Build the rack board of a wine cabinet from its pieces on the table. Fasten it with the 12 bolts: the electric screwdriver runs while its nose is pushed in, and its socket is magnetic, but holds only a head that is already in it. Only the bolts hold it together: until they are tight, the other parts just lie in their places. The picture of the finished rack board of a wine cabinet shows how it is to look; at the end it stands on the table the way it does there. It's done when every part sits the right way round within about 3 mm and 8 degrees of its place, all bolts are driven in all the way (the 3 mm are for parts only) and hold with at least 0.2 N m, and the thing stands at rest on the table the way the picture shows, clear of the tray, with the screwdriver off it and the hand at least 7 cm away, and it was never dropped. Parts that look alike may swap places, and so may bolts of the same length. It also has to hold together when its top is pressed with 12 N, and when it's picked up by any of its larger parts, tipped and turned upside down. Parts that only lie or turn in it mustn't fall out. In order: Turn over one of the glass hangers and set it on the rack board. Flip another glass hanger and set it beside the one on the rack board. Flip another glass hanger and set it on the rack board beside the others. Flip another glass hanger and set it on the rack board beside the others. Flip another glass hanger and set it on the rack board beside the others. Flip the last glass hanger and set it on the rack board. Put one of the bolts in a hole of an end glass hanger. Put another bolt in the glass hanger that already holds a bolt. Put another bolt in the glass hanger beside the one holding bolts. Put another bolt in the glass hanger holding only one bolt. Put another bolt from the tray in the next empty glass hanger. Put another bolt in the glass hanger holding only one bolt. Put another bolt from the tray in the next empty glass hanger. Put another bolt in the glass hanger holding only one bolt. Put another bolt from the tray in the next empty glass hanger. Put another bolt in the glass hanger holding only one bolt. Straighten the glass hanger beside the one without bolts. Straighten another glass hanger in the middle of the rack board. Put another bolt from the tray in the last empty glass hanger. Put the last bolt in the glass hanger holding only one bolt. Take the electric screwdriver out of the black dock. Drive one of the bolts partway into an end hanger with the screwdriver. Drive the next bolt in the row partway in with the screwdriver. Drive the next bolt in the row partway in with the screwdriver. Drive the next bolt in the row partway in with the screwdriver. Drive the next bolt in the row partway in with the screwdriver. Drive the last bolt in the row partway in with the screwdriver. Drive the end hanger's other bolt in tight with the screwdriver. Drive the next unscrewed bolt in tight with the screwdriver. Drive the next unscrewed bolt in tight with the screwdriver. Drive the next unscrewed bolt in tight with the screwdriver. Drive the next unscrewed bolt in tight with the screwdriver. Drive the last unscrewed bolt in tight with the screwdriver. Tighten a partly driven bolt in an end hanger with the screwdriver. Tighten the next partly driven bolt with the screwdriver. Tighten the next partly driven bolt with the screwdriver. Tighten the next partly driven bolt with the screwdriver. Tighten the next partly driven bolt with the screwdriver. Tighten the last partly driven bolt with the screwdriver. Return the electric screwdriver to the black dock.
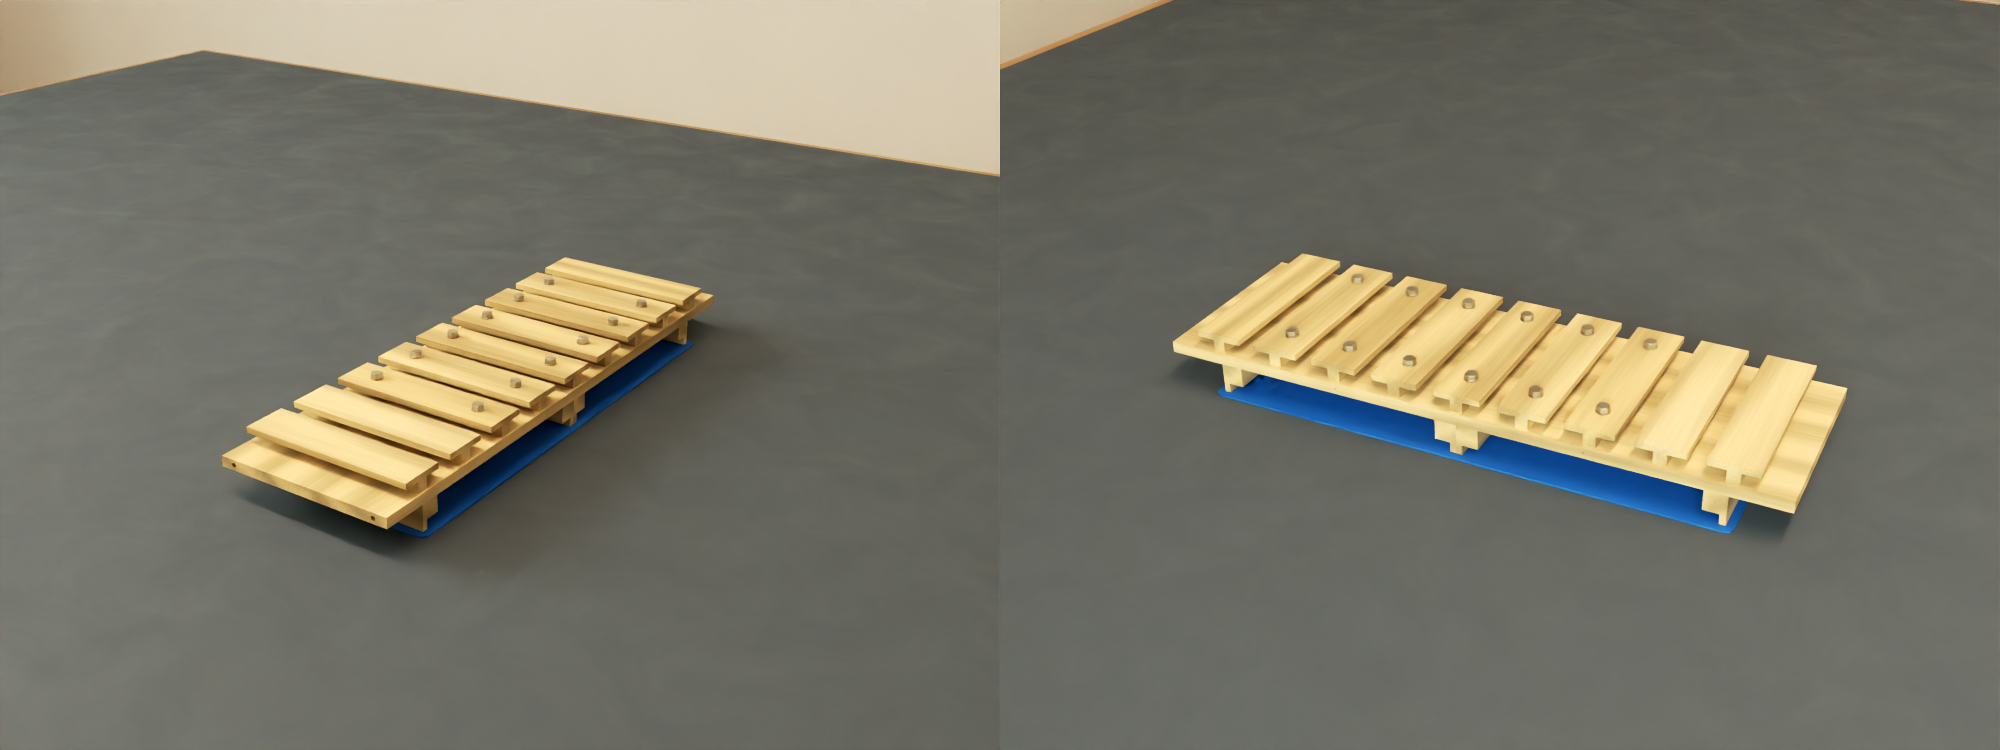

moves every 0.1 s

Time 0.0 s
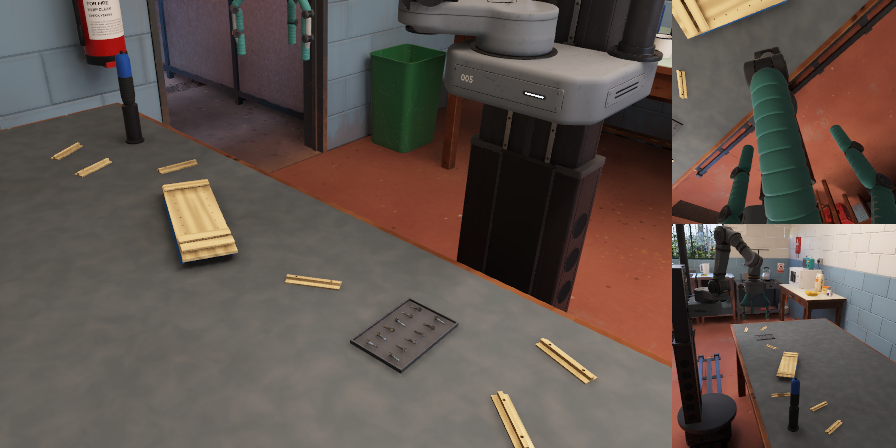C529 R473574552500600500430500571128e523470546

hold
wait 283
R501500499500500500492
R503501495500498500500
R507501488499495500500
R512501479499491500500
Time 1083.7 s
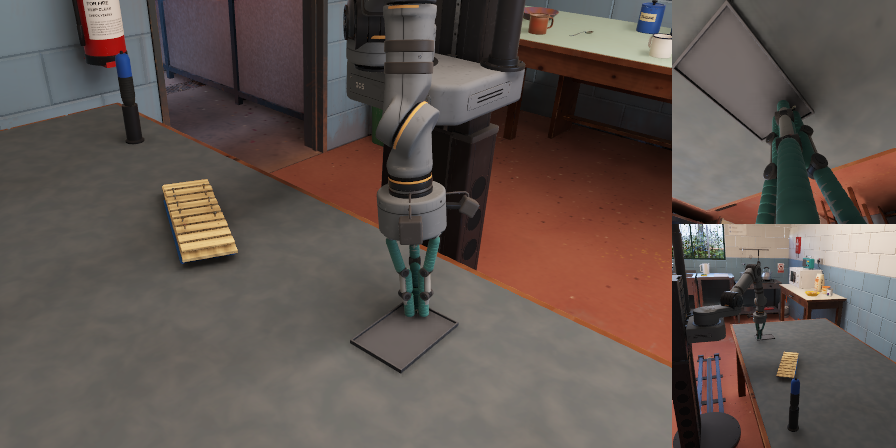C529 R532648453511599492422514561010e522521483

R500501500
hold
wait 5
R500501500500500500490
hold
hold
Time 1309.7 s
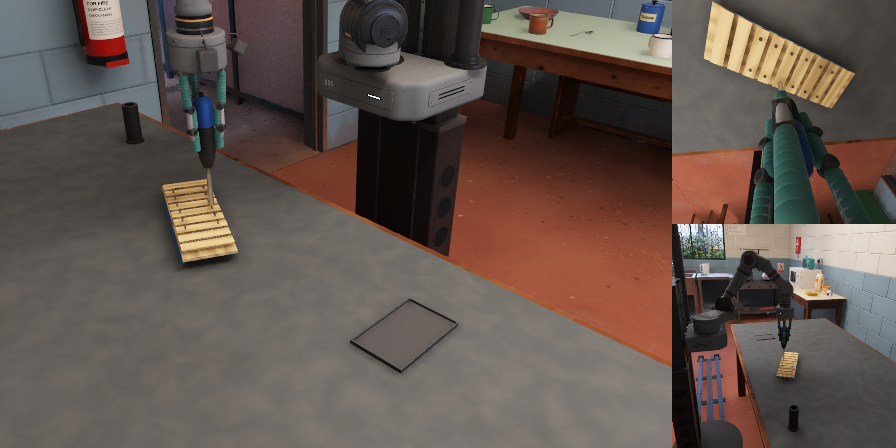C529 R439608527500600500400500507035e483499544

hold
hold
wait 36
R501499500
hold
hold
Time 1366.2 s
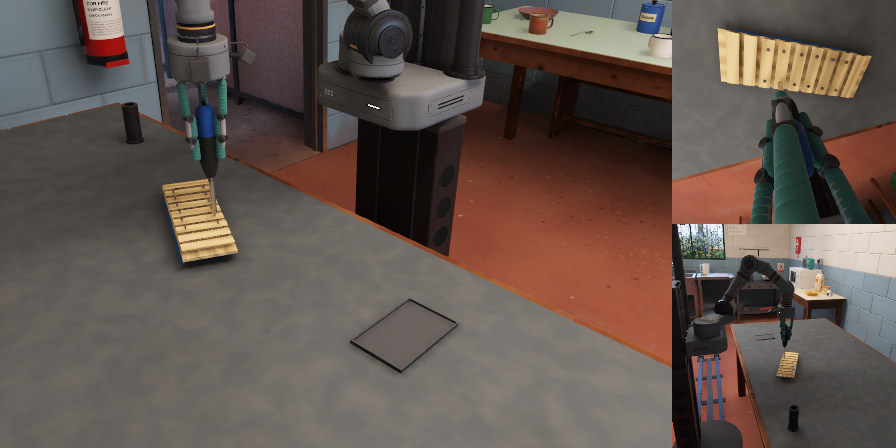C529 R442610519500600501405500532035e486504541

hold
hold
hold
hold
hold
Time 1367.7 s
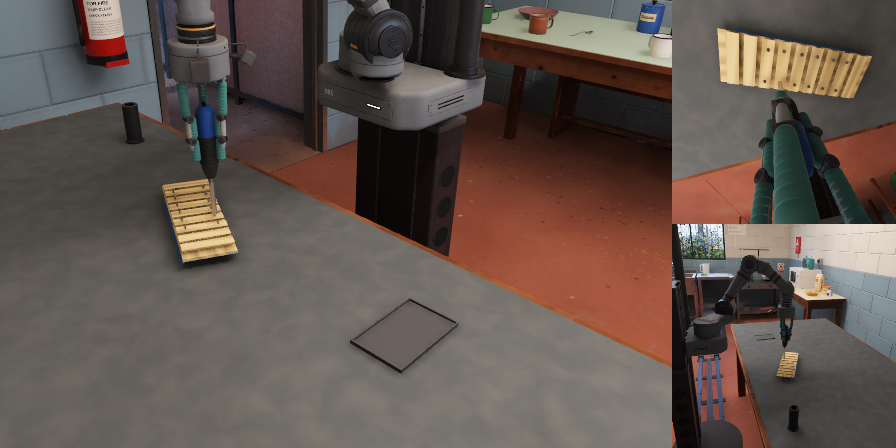C529 R442610519500600501405500531035e486504541

hold
hold
hold
hold
hold
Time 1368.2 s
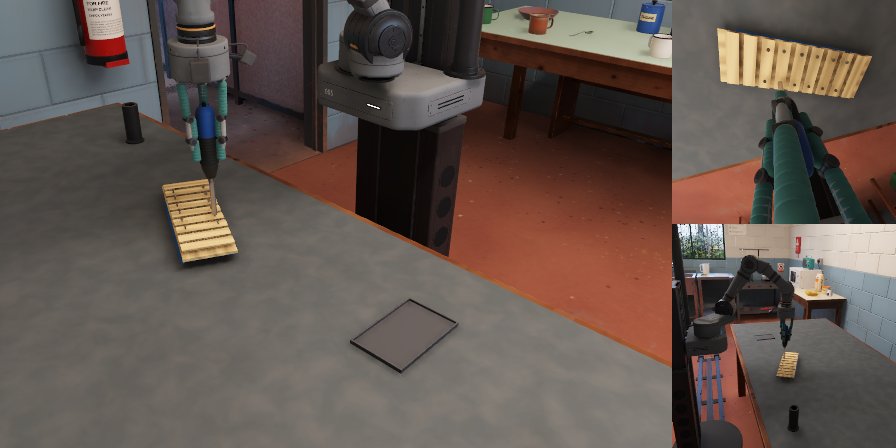C529 R442610519500600501405500531035e486504541

hold
hold
hold
hold
hold
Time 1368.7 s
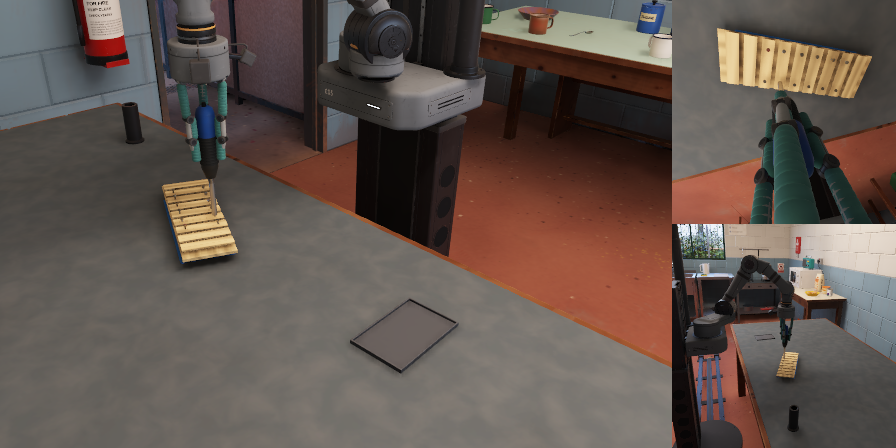C529 R442610519500600501405500531035e486504541

hold
hold
hold
hold
hold
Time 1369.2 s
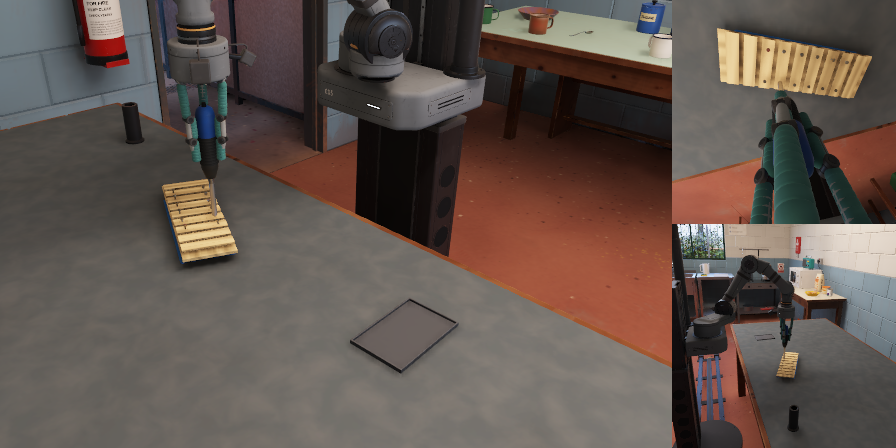C529 R442610519500600501405500531035e486505541

hold
hold
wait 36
R500502500499499500500
R500502500499496500500
R500498500500494500500
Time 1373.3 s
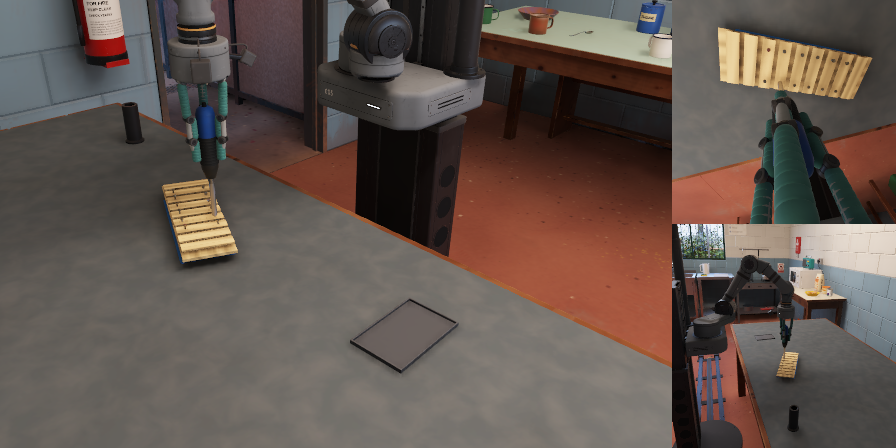C529 R442610519500600500404500529035e486504541

R500489500500495500500
R500482500
R500483500
R500492497500501500500
R500500490500503500500
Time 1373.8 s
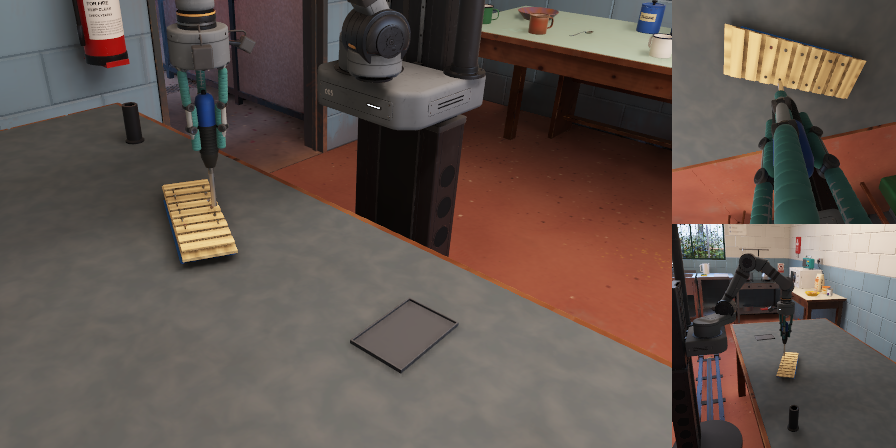C529 R442604519500600500403500525035e488503542

R501503484500504500500
R502504482499504501500
R502503484499504501500
R502501491
hold
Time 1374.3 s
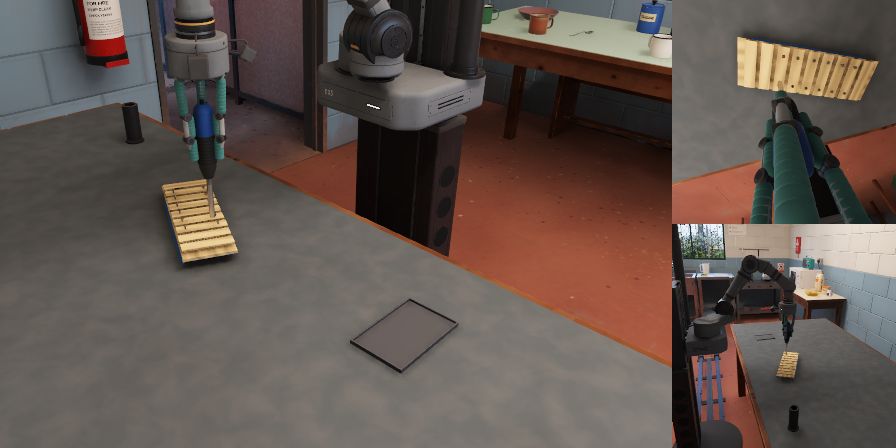C529 R442606511500600500405500532035e487505538

hold
hold
hold
hold
R500499500
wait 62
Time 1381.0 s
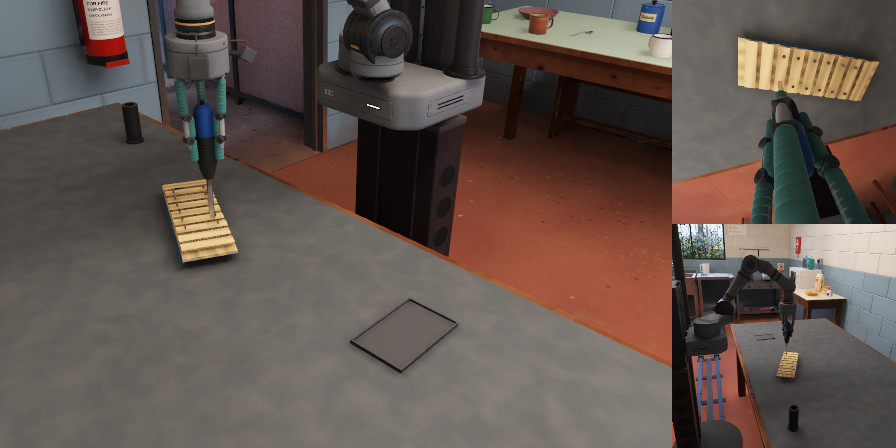C529 R442607511499600500405500532035e487505538

R500499500500503500500
R501499501500506500500
R501499501500511500500
R502499501500516500500
R502499500500518500500
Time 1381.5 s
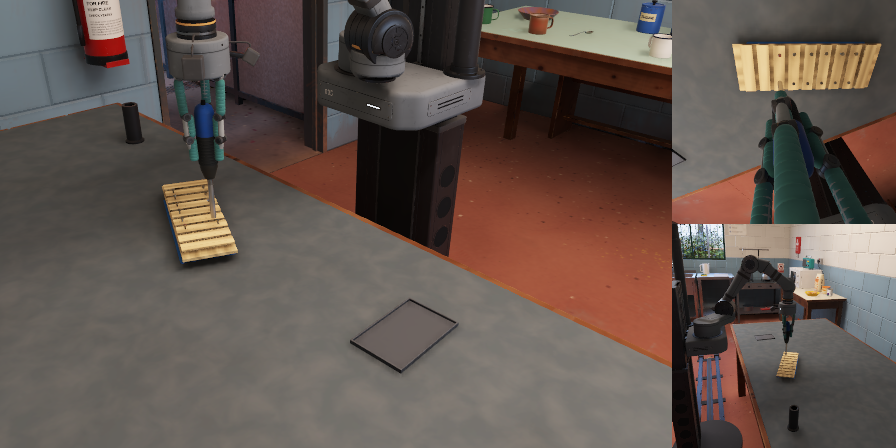C529 R443607511500600500413500549035e488505538

R502500500500518500500e503504501
R502500500500518500500
R502499501500518500500
R502498501500516499500
R502500501500512499500
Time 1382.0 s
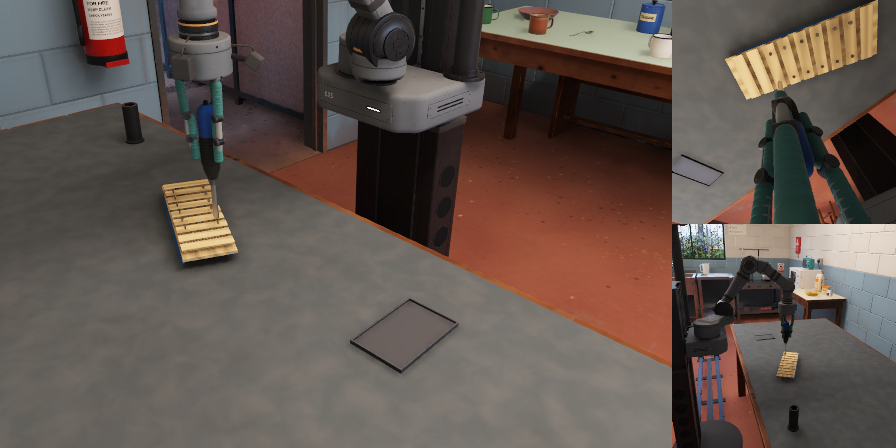C529 R444607511500600500433500574035e489506538

R501500501500508500500
hold
hold
hold
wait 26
R499499501
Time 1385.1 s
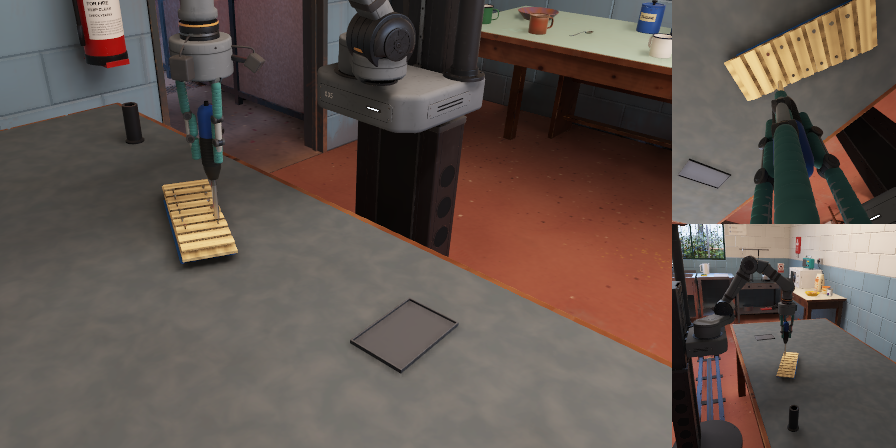C529 R444607511500600500436500577035e489506538

hold
hold
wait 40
R500501500
R500503500e501505500
hold
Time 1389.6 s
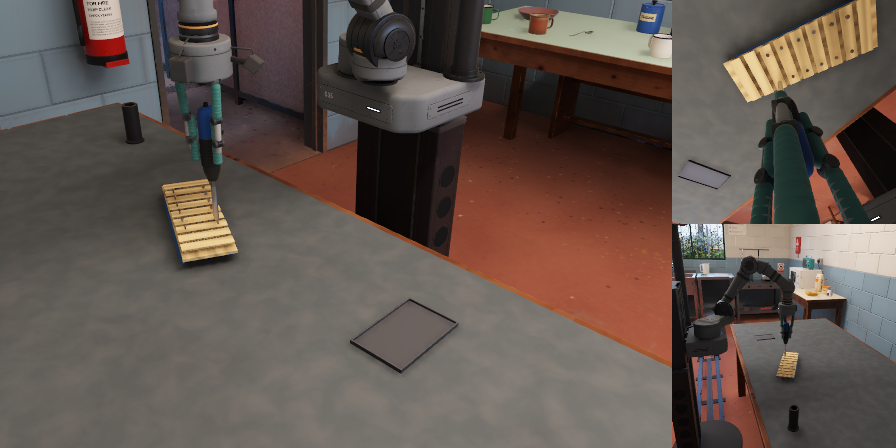C529 R444608512500600500436500577035e489507538

hold
hold
hold
hold
hold
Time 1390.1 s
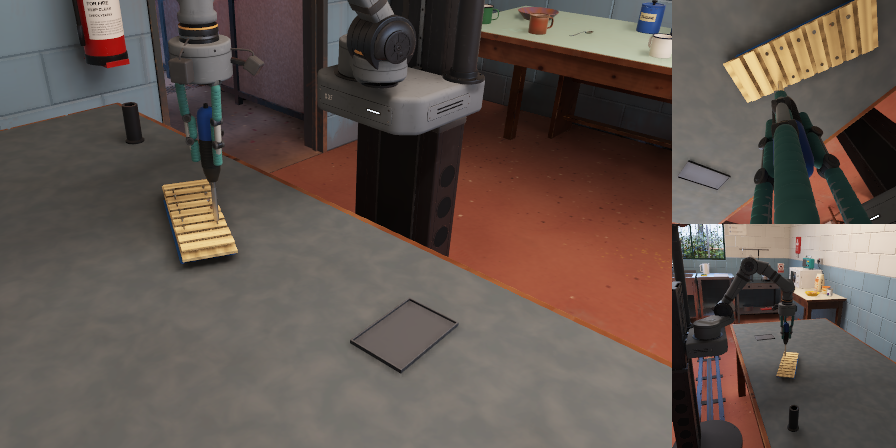C529 R444608512500600500436500577035e489507538

hold
hold
hold
hold
hold
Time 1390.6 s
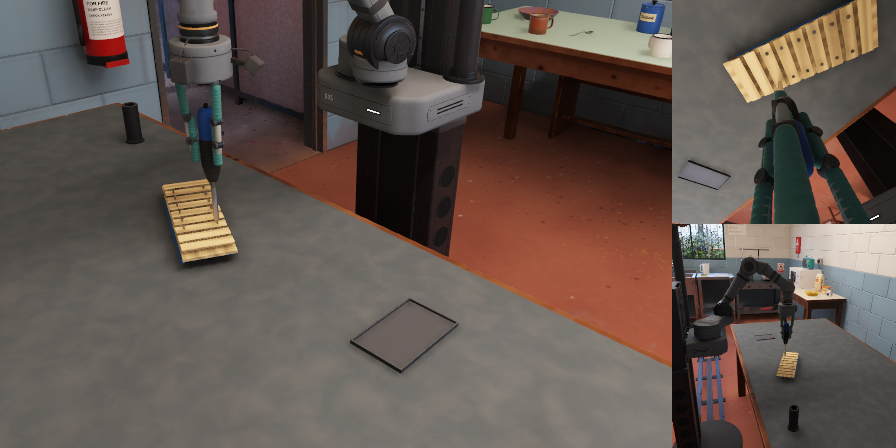C529 R444608512500600500436500577035e489507538

hold
hold
hold
hold
hold
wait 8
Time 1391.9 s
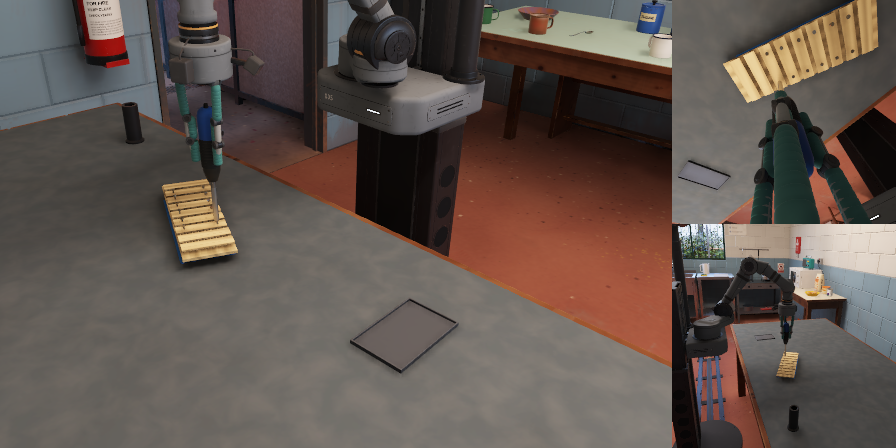C529 R444608512500600500436500577035e489507538

hold
hold
hold
R501499500
R502498500
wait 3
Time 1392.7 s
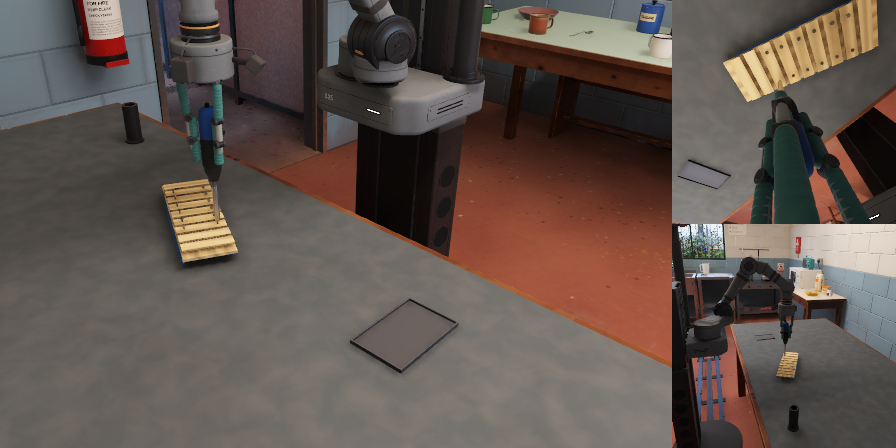C529 R444608512500600500436500577035e489507539

hold
hold
hold
hold
hold
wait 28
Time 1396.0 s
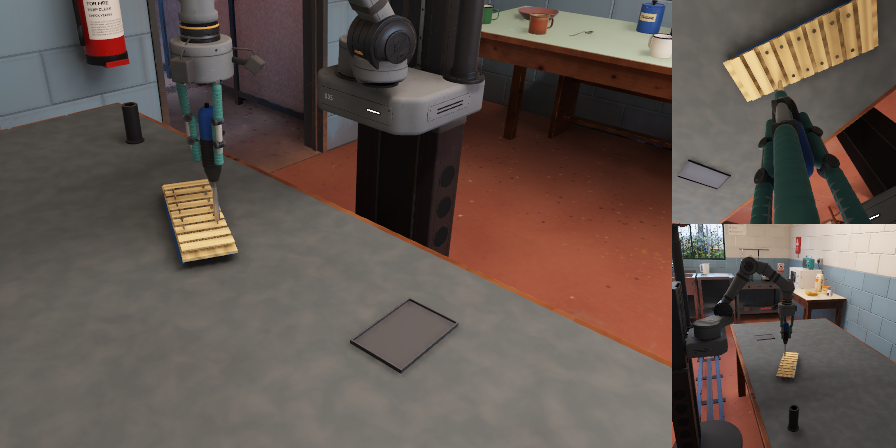C529 R444608512500600500436500577035e489507538

R500501500
R500502500
R501502500
R501502500
hold
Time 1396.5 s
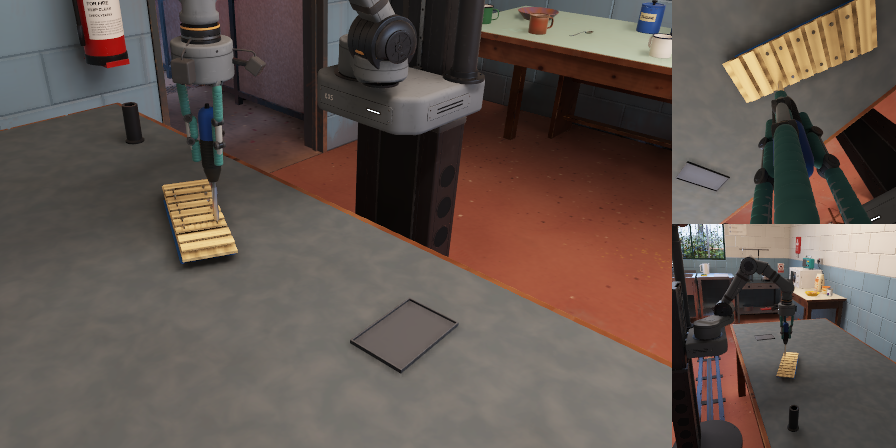C529 R444608512499600501436499577035e489507538

hold
hold
hold
hold
hold
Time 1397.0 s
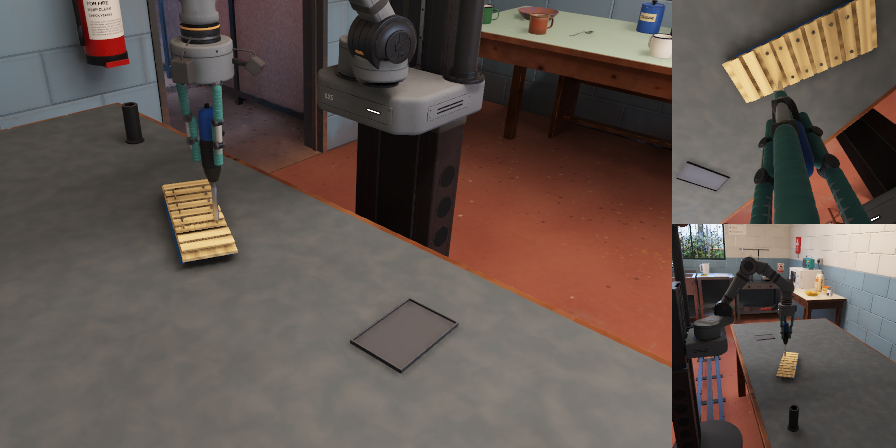C529 R444608512499600501436499577035e489507538

hold
hold
hold
hold
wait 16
R501500499
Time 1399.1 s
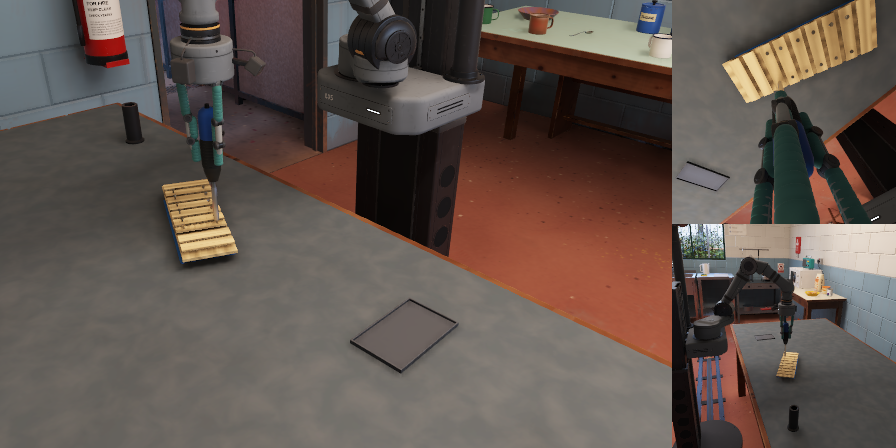C529 R444608512499600501436499577035e489507538

hold
hold
R501500500
hold
hold
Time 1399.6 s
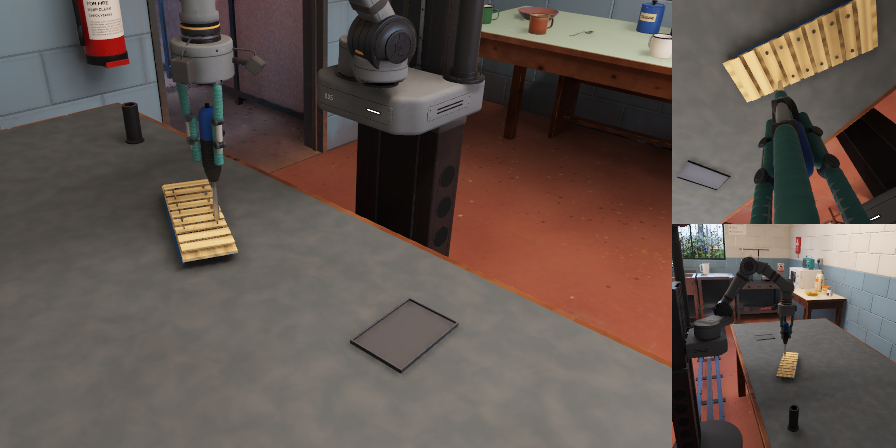C529 R444608512500600500436500577035e490507538

hold
hold
hold
hold
hold
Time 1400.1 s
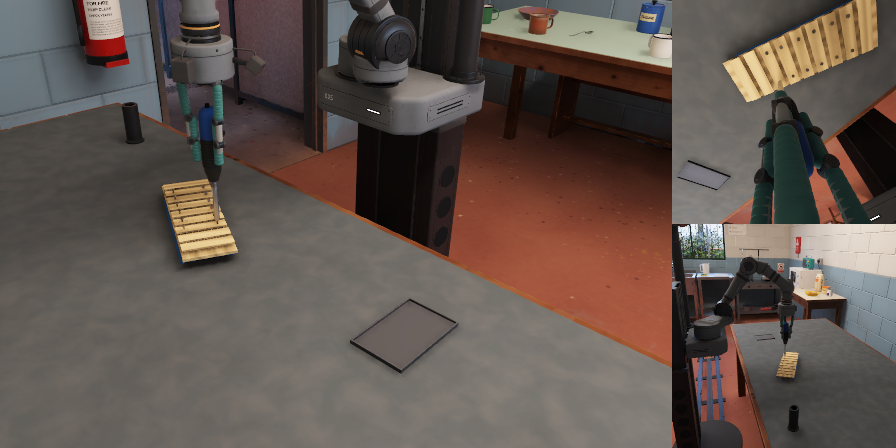C529 R444608512500600500436500577035e490507539

hold
hold
hold
hold
hold
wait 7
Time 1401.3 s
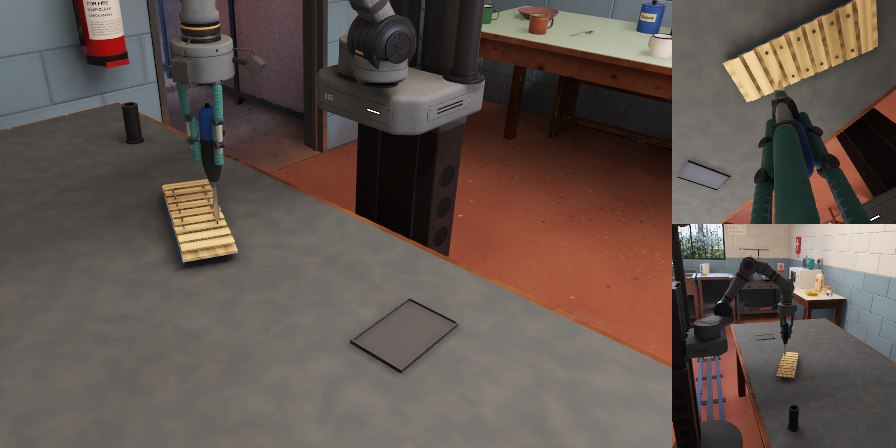C529 R444608512500600500436500577035e490507539

hold
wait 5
R501500500
hold
hold
hold
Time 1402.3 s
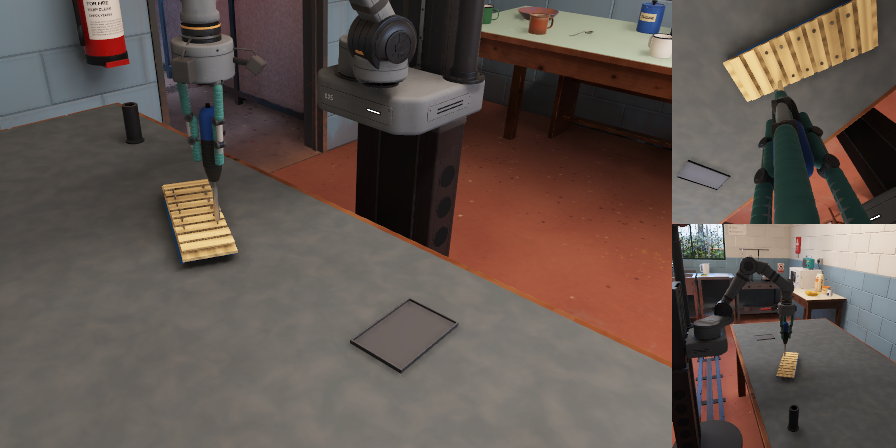C529 R445608512500600500436500577035e490507539

hold
hold
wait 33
R500501500
R500502500
hold
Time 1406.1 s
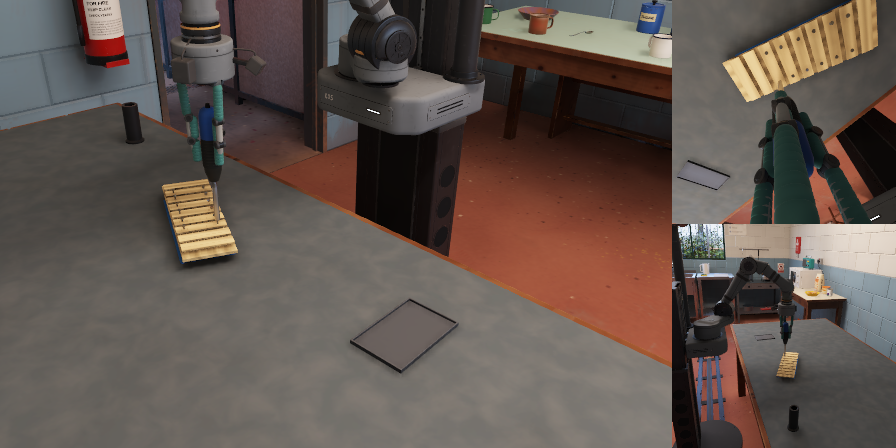C529 R444608512500600500436500577035e490507538

hold
hold
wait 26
R501500500
hold
hold
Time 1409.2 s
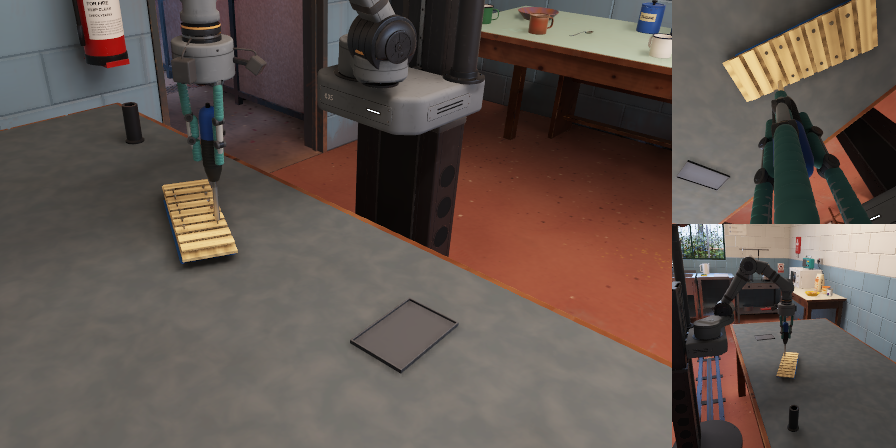C529 R445608512499600500436500577035e490507539

hold
hold
hold
hold
hold
hold
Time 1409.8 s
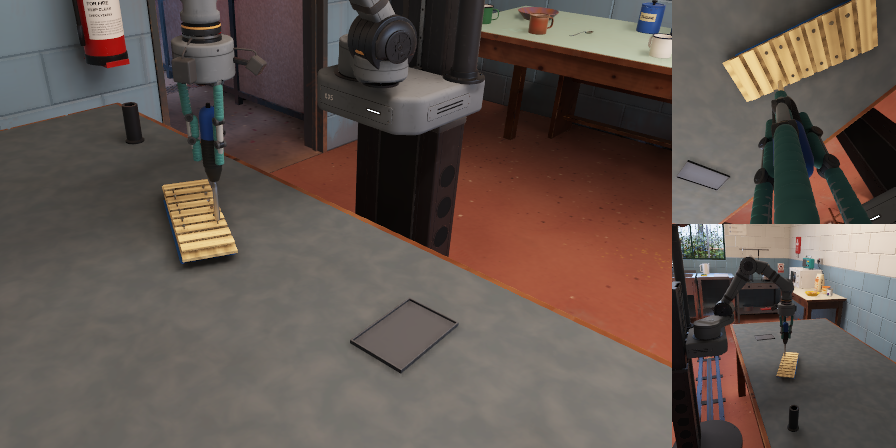C529 R445608512499600500436500577035e490507539

hold
hold
hold
hold
hold
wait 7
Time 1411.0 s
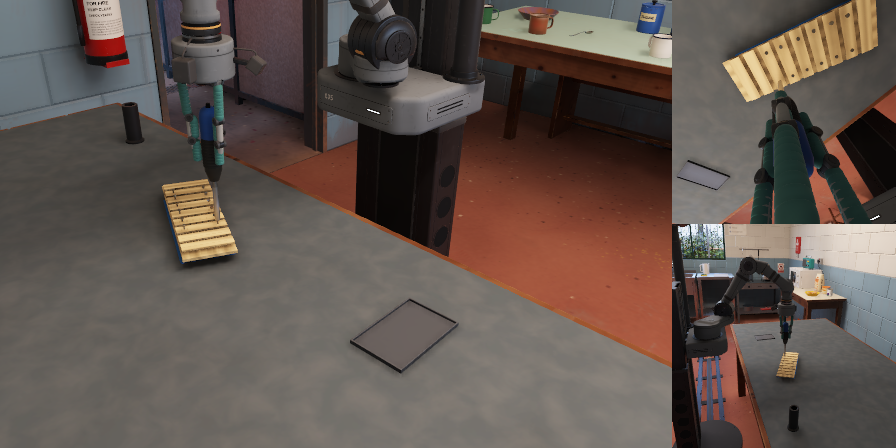C529 R445608512499600500436500577035e490507539

hold
hold
hold
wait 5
R500500499
hold
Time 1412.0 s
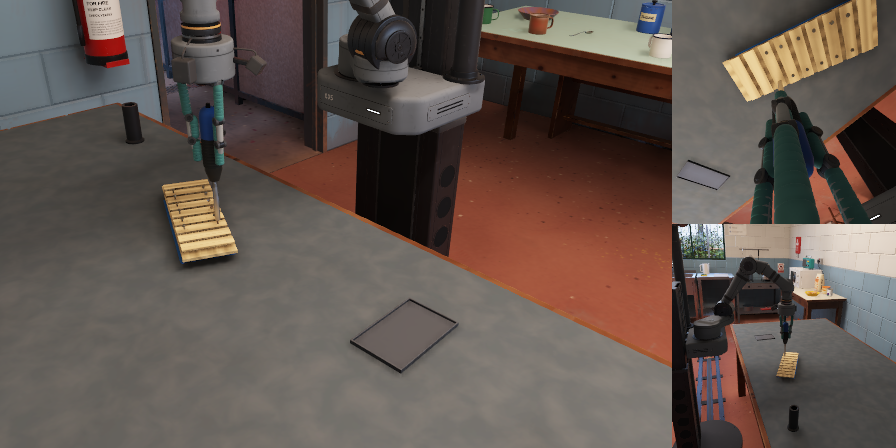C529 R445608512500600500436500577035e490507539

R500500499
hold
hold
hold
hold
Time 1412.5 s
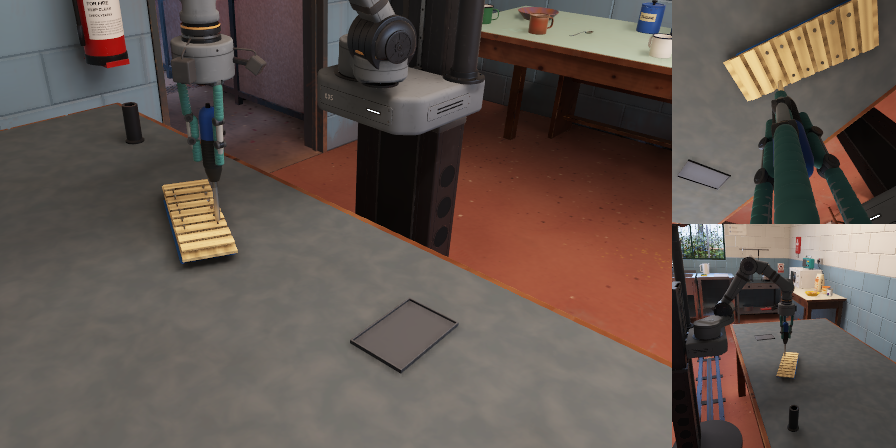C529 R445608511500600500436500577035e490507538

hold
hold
hold
hold
hold
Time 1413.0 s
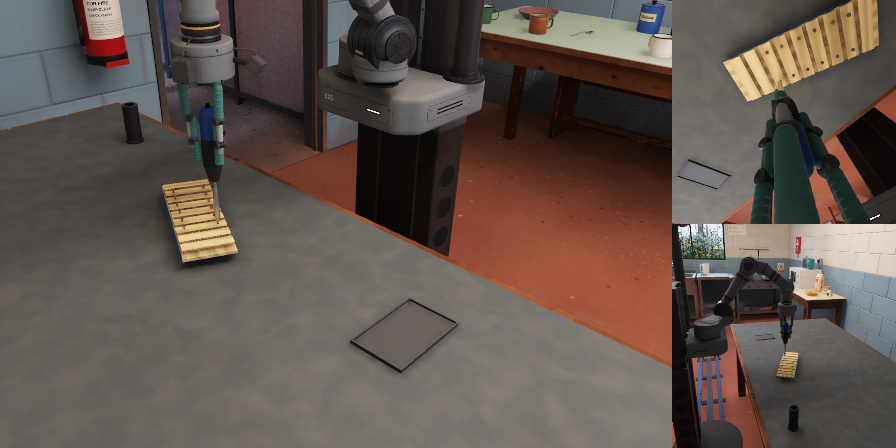C529 R445608511500600500436500577035e490507538

hold
hold
hold
hold
hold
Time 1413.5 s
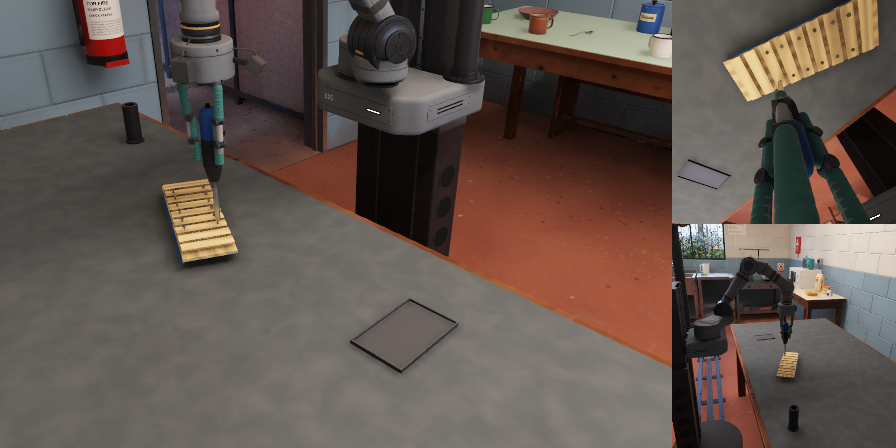C529 R445608511500600500436500577035e490507538

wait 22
R499500500
hold
hold
hold
hold
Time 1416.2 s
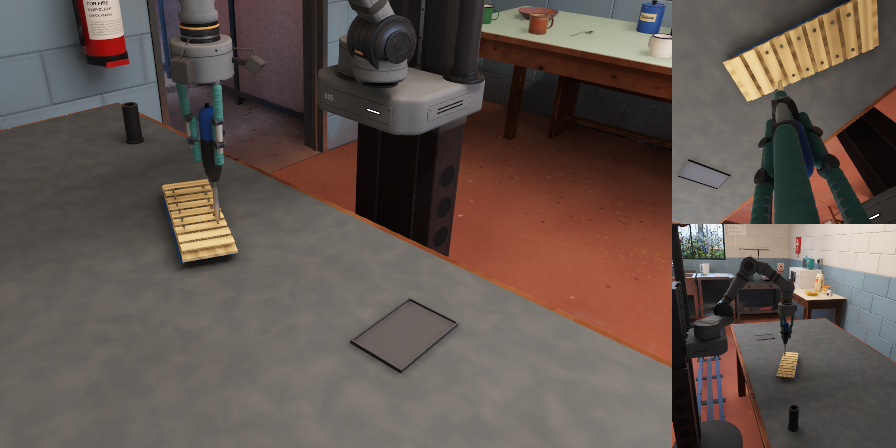C529 R444608511500600500436500577035e489507538

hold
hold
hold
hold
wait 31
R500501500
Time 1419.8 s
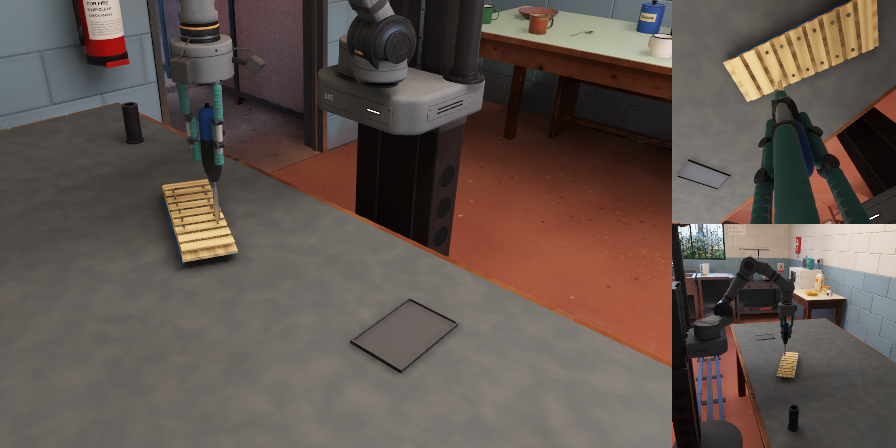C529 R444608511500600500436500577035e489507538

R500503500e502504500
hold
hold
hold
hold
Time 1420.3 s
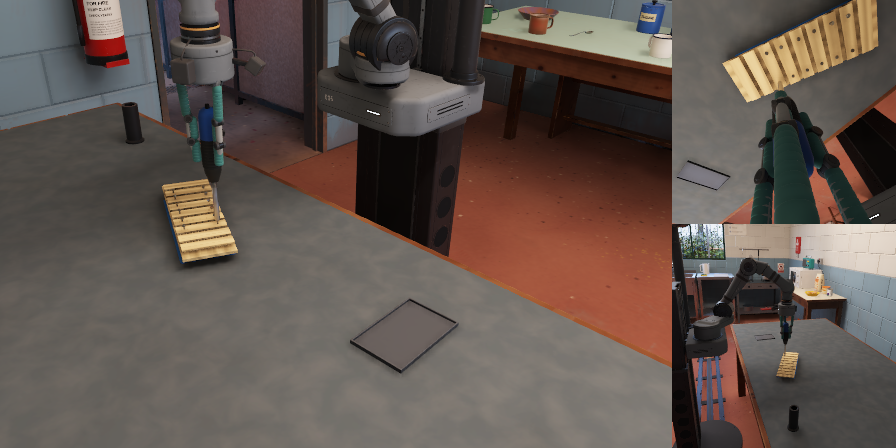C529 R444608512500600500436500577035e490508538

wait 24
R500500500
R500499500
hold
hold
hold
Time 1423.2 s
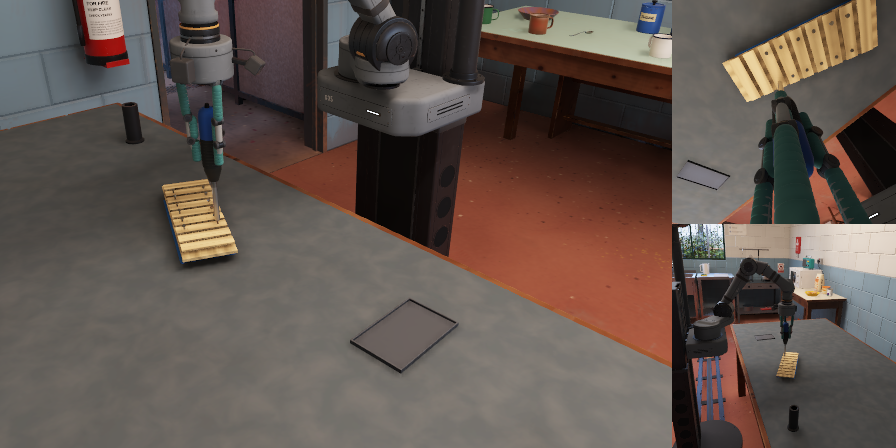C529 R444608512500600500436500577035e490508538

hold
hold
hold
R500500499499500500500
hold
hold
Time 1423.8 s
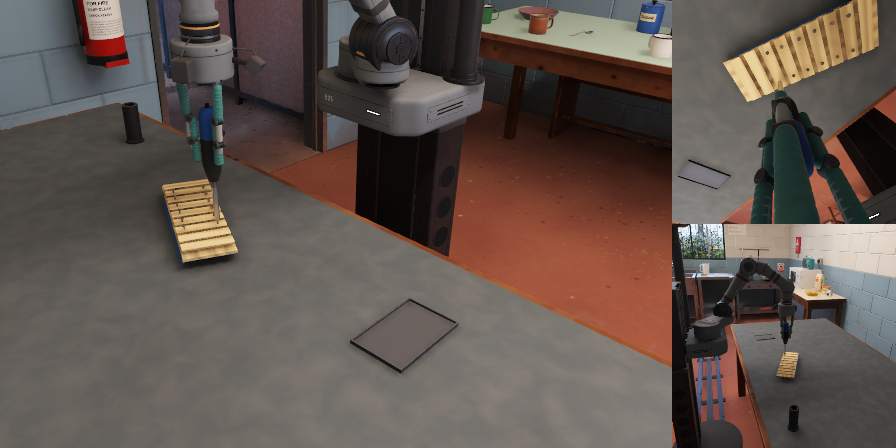C529 R444608511500600500436500577035e490508538

hold
hold
hold
hold
hold
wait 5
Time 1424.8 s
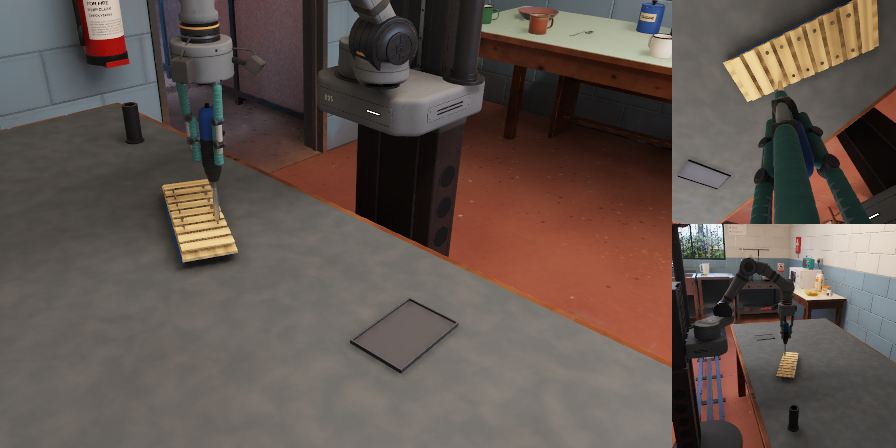C529 R444608512500600500436500577035e490508538

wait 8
R500501500
R500502500
R500503500
hold
hold
